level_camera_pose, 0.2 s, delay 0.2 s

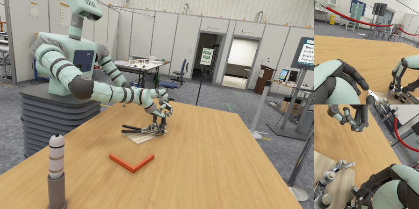R 65 405 871, 9 100 -4, 96 -7 28, 3, tips 12 32 104, 20 47 105, 6 48 105. L 88 376 988, -39 50 -77, -89 0 45, 4, tips 14 -27 91, 15 -52 92, 5 -36 62. Base. Camera 449, 4 30 95, 99 -14 0
R516601468509600496596493528003t500500500i500500500m500500500 L522594497461550423411500545004t500500500i500500500m500500500 B500500500

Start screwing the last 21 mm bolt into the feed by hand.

R517601468510599496587489453000t502502500i500499499m500499500 L522594497461550423411500545005
